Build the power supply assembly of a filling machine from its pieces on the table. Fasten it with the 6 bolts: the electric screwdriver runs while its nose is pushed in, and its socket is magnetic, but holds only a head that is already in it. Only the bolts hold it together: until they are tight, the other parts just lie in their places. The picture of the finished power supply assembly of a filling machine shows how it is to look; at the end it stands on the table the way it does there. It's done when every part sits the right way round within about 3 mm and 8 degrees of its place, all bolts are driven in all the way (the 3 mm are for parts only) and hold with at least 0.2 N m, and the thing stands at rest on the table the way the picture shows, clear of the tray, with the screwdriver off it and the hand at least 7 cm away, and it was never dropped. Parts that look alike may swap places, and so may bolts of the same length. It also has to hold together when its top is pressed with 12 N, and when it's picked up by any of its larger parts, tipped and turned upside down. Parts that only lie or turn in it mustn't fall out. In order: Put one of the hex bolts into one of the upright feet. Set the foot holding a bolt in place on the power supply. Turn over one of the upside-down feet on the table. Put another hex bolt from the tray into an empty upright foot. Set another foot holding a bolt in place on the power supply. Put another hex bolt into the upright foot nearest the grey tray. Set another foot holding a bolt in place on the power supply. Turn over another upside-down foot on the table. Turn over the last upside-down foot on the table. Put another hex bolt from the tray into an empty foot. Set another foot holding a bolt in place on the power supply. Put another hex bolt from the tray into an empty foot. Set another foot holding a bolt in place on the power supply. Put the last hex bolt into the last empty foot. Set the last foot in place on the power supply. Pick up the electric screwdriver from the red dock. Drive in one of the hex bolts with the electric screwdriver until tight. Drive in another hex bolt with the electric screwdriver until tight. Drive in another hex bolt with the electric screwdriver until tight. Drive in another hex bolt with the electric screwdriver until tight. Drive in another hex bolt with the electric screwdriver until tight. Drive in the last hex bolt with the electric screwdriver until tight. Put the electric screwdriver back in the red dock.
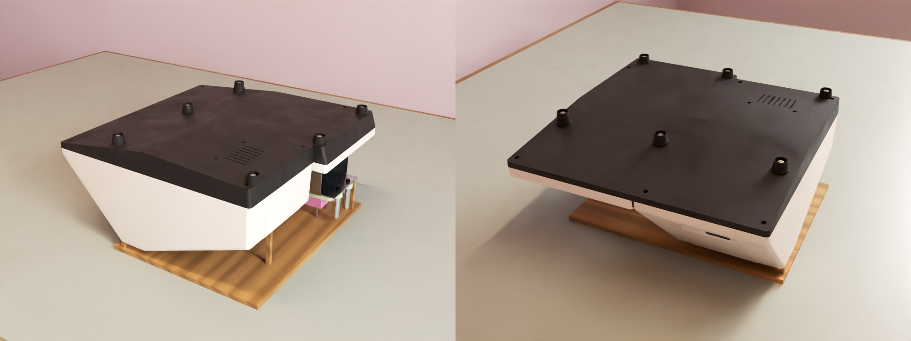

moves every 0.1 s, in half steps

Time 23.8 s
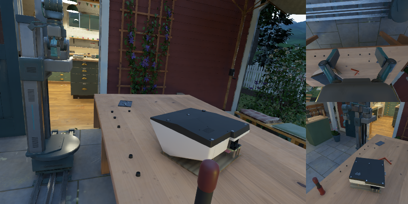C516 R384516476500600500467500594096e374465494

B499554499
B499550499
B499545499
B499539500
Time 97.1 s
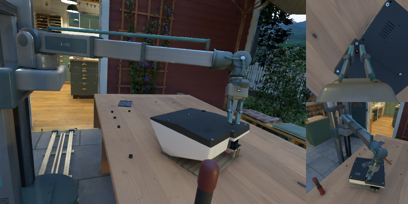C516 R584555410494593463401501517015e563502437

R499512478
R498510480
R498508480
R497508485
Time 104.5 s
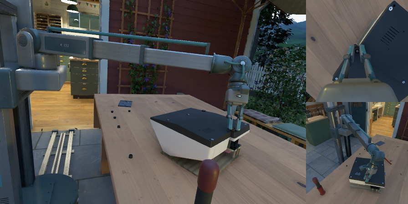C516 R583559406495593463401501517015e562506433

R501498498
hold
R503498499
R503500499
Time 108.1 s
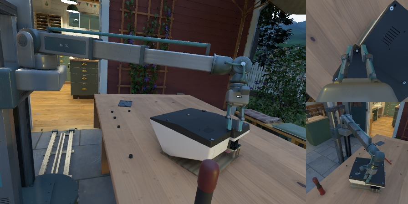C516 R583560406494593463401501517024e562506433

R502482504
R502468508
R502462513
R502462513
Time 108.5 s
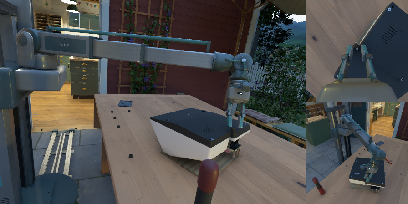C516 R583557406494593463401501517024e562503434

R503470511
R502480508
R501488505
hold
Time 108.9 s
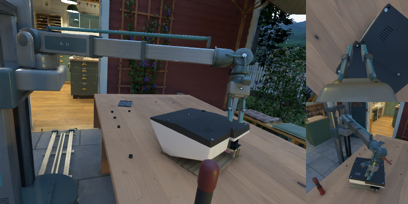C516 R584552408494593463401501517024e563499435

hold
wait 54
R500500500500500500505
R498492503500498500500
R493484508
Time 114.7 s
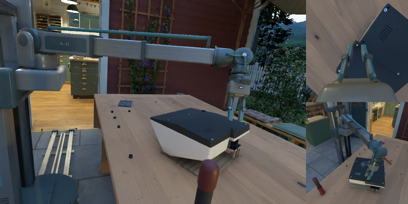C516 R584551408494593463401501517026e563499435

R483474520497494501500
R470468536496492502500
R452468555495490501497
R433472575492488502500
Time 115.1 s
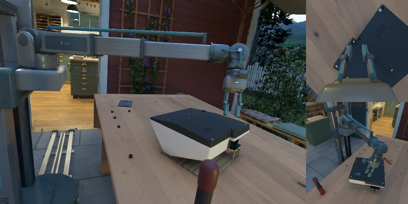C516 R580547413495592461401500513029e558495440

R420478590492486502500
R410484598490484501500
R407488603490484501500
R405492604490484501500
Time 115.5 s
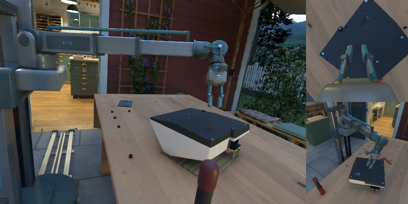C516 R567544428498590456400500505026e543494456

R405500607490484501500
R406508605491484499500
R405512607491484499500
R405512607491484499500
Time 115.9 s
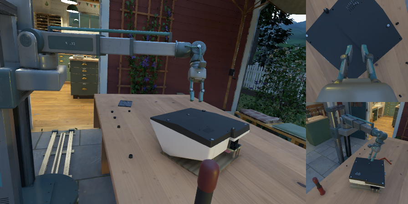C516 R552544444502587451400500496026e526495474

R407514608491484499500
R408516606491484499500
R409520604493482500500
R409522604493482500500
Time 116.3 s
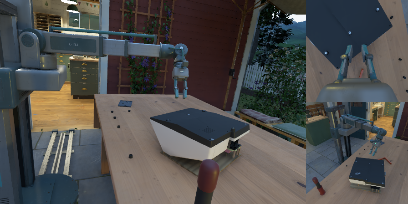C516 R537547461507585447401500487026e508499490

R409524604493484500500
R409528604491484499500
R407530603492484498500
R408532602492484498500
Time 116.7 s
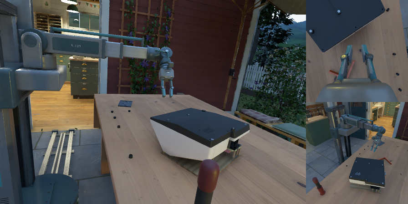C516 R523551478513582444403500478026e491504506

R410532603494484499500
R412536604494484499500
R412540604494484499500
R411542601494484499500
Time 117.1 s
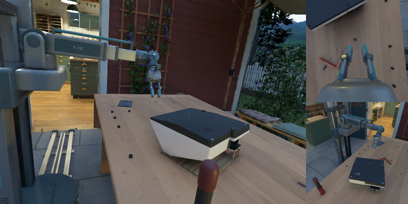C516 R509556494519580442405500469026e474509520

R410542603494484499500
R411544605494484499500
R411544605495484497500
R412544606495484497500
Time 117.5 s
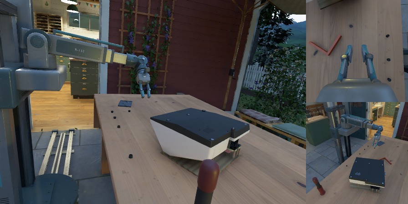C516 R495563511525577441408500461026e458516533

R413546602495484497500
R415546601495484497500
R416552597494484499500
R418556596495484497500
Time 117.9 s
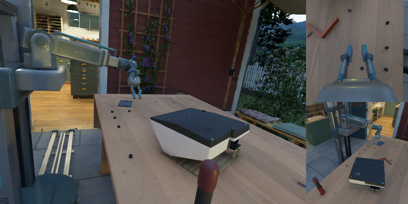C516 R481571527532574441412500453026e444523546

R423558592497486498500
R432556585497486498500
R443552573498488499500
R452550562498490499500
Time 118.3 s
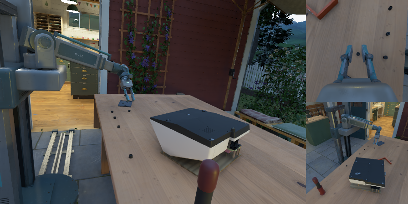C516 R470579540538572442416500446026e432531557

R463546548498492499500
R471542534498494499500
R482532522
R490524513
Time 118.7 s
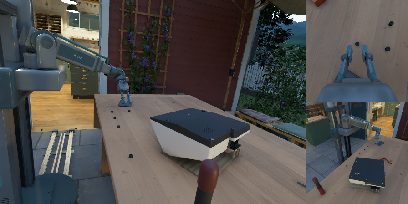C516 R465586547541571442418500443026e426538562

R496514507499498502500
hold
hold
hold
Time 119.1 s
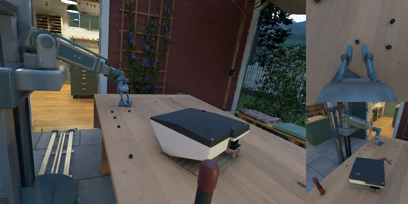C516 R464588548541571442419499442026e426539563

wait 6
R501502498
R504506493
R511514485
R515522479
R520528474
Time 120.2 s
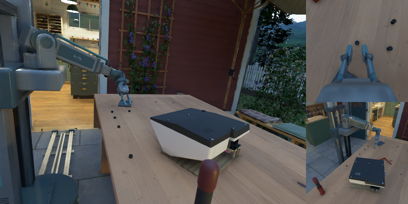C516 R465590546541571442419499442026e427541562

R518528473
R516526477
R511522481
R511516485
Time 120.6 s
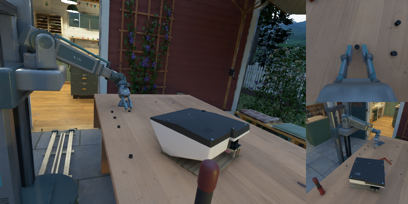C516 R468594543541571442419499442026e429544559

R508512491
R504510493
hold
hold
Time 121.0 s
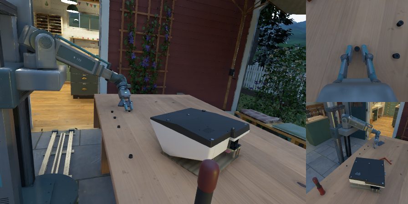C516 R469596541541571442419499442026e430546558

hold
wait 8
R502502501
R502504501
R500506500
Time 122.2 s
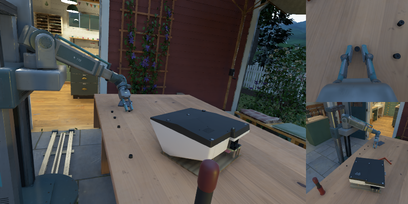C516 R469596541541571442419499442026e430546558

hold
R500504500
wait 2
R500504500502500501500
R500504500502500501485
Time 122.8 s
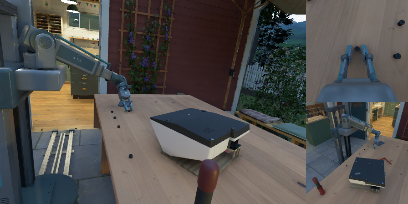C516 R469596541541571442419500442026e430546558

hold
hold
hold
hold
hold
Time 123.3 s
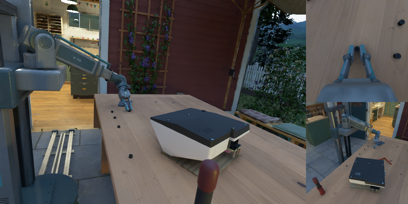C516 R469596541541571443419500442016e430546557

R500504500500500500494
hold
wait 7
R500502500502500501500
R500500500505500503500
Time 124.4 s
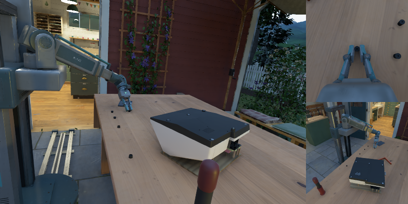C516 R469596541541571442419500442016e430546557

R501498498509500508500
R501498498515500511500
R501496498521500515500
R501494498528500519500
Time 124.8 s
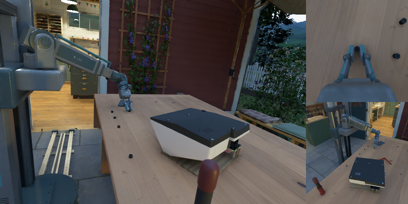C516 R469596541536578449419500442016e432543555

R501492498533500524500
R502494497536500526500
R502494497538500527500
R504494498539500528500
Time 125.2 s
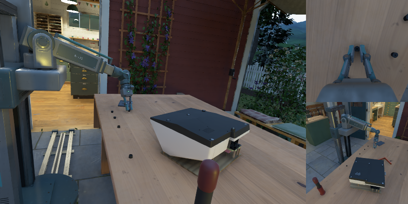C516 R469595540524591465419500442015e436536547

R505494496539500528500
R505496496541500529500
R503498495541500529500
R503500495541500529500
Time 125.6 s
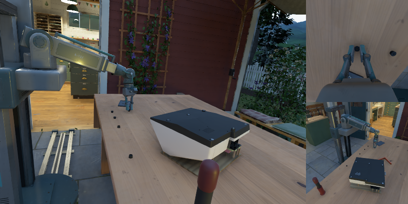C516 R470595540509599486419500442015e443532536

R504500498539500528500
R504500498539500528500
R505502496539500528500
R505502496539500528500
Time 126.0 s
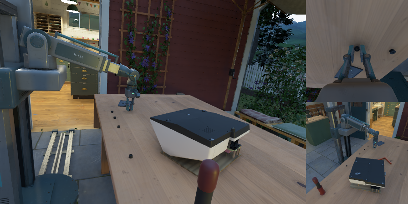C516 R470595539494600508419500442015e451531526

R505504496539500528500
R504502498536500526500
R504502498533500524500
R504502498527500521500
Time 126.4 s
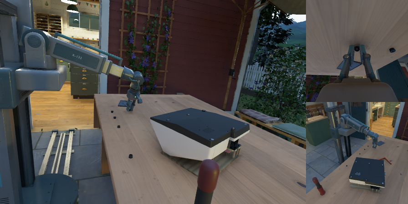C516 R471595539481594527419500442015e459534517

R502504497522500518500
R501504498520500514500
R499504497515500511500
R501502498510500506500
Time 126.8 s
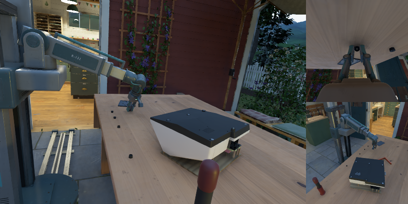C516 R471596538474589536419500442015e463537512

R501502498507500504514
R500500500503500502508
hold
R500500500
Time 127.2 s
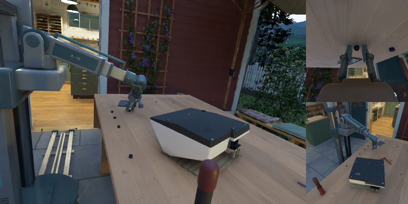C516 R471596538473588538419500442028e464538511

R500500500498500499500
R500500500495500497500
R500498500491500495500
R499498502485500489500
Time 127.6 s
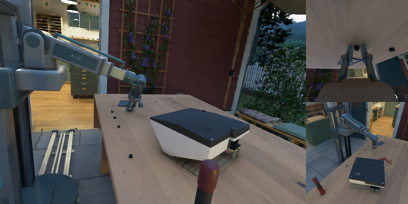C516 R471596538474590536419500442024e463537511

R499498502480500486500
R497498501474500480500
R496498502469500477500
R496498502466500475500
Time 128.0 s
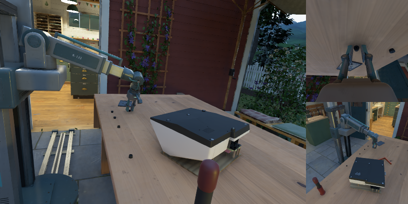C516 R471596538483596523419500442024e459534517

R498498503462500473500
R498498503462500473500
R498498503462500471500
R497498505462500471500
